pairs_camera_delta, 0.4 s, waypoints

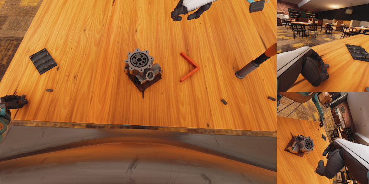R 151 -246 445, -10 5 99, -98 16 -11, 10, tips 17 30 107, 18 64 108, 7 44 74. L -554 29 635, 24 -32 92, 94 31 -14, 0, tips 18 -35 105, 19 -56 107, 6 -43 72. Base. Head 3 66. Camera 593, 0 -40 -92

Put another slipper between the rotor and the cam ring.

R: position x=+0 y=+0 z=+0 rotation rx=+0.3 ry=+0.0 rz=+0.2 grip=-1 index index_x=+0 index_y=+0 index_z=+0 middle middle_x=+0 middle_y=+0 middle_z=-1 | L: position x=+0 y=-7 z=-15 rotation rx=+0.1 ry=-0.1 rz=+0.0 thumb thumb_x=+1 thumb_y=-6 thumb_z=-2 index index_x=+1 index_y=+7 index_z=-3 middle middle_x=+0 middle_y=+0 middle_z=-5
